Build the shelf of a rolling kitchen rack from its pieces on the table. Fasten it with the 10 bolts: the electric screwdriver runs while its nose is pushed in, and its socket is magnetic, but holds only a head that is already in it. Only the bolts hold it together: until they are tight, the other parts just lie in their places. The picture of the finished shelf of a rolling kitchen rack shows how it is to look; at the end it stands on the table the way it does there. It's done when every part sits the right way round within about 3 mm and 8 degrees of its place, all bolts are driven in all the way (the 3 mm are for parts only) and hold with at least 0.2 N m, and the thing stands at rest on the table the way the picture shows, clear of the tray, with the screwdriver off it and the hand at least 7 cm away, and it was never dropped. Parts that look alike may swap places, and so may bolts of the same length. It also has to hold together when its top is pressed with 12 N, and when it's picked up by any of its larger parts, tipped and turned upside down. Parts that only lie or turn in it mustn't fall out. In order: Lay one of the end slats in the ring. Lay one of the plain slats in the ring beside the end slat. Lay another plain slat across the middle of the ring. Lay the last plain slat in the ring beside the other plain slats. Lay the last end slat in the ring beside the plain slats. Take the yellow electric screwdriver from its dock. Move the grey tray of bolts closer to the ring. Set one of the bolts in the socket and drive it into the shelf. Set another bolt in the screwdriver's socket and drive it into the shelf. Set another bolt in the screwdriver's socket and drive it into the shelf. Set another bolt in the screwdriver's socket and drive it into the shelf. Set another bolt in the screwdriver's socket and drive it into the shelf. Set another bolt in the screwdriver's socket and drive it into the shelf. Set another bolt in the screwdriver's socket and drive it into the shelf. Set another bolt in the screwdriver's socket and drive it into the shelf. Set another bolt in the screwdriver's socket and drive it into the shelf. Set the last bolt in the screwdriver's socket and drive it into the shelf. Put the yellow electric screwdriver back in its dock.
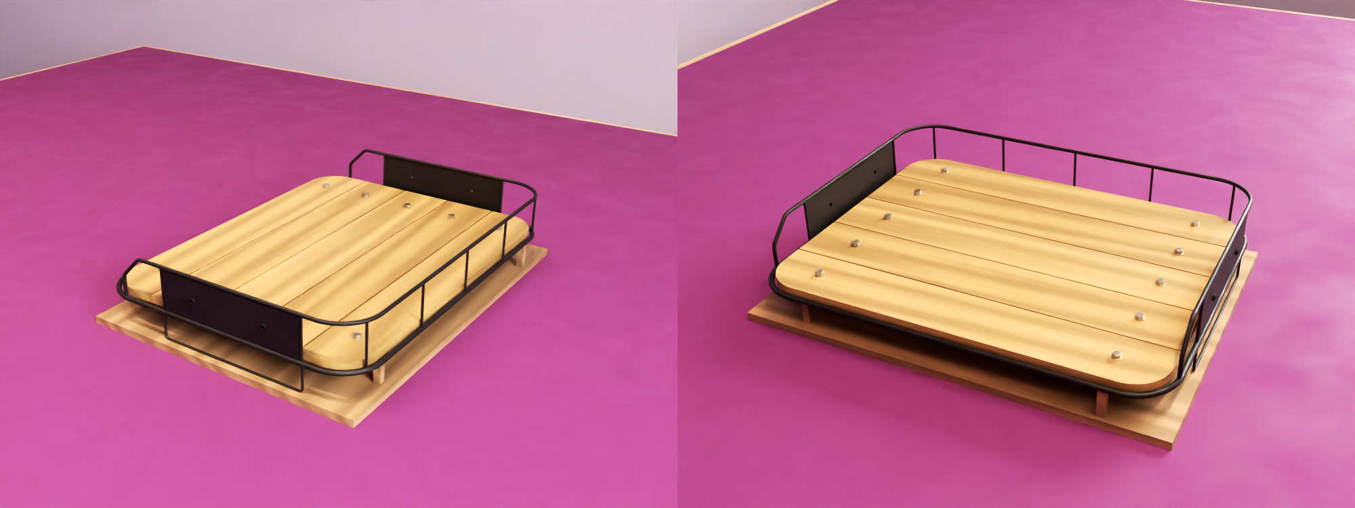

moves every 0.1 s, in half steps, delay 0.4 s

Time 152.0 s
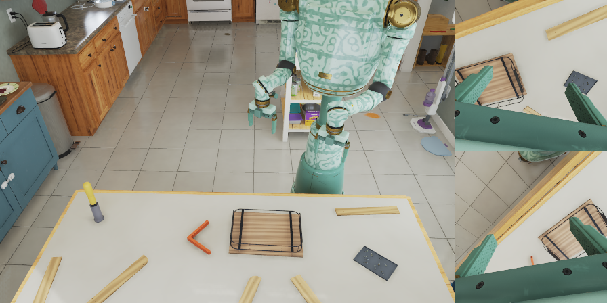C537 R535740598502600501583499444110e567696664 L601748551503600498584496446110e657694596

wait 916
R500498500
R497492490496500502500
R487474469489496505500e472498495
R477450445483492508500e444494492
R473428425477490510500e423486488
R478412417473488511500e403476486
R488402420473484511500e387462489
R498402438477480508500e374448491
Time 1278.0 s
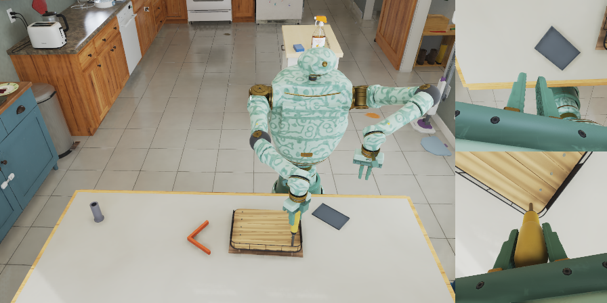C537 R563782495500600501575500566034e529731560 L638769537496600502405496530016e697689573

hold
R498512502
hold
hold
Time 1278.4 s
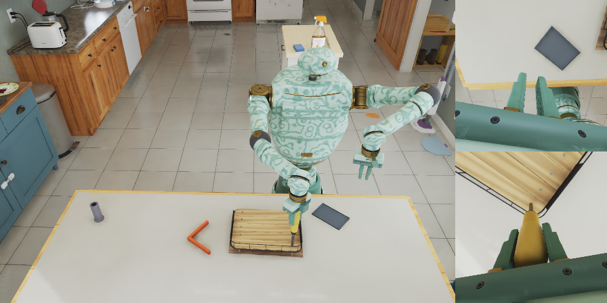C537 R563782495500600501575500566034e529731560 L638769537496600502405496530016e697689573

hold
hold
hold
hold
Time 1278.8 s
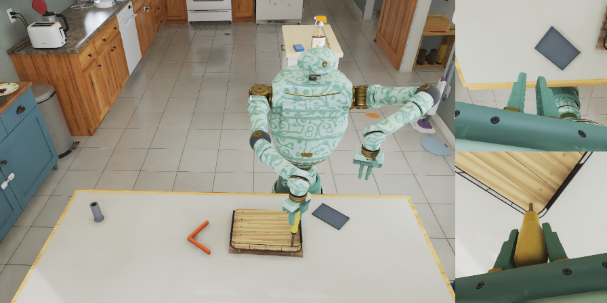C537 R563782495500600501575499566034e529731560 L638769537496600502405496530016e697689573

hold
hold
R498512504
hold
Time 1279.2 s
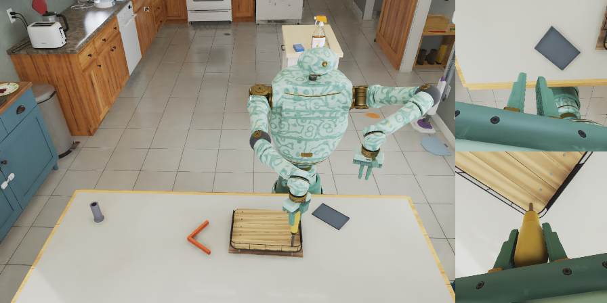C537 R563782495500600501575499566034e529731560 L638769537496600502405496530016e697689573

hold
R500512502
hold
hold
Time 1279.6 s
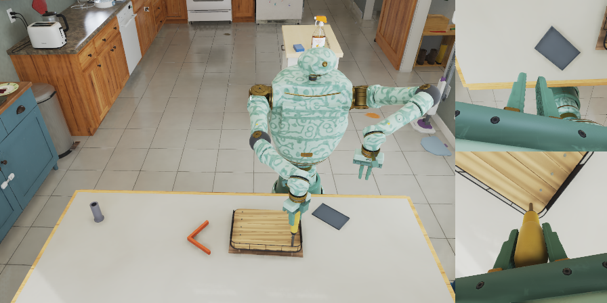C537 R563782496500600501574499567034e529731560 L638769537496600502405496530016e697689573

hold
hold
hold
hold
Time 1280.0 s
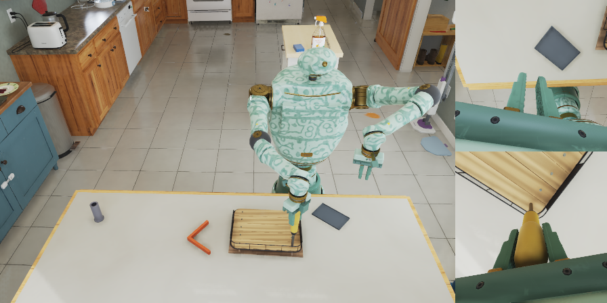C537 R563782495500600501575500566034e529731560 L638769537496600502405496530016e697689573

hold
hold
hold
hold
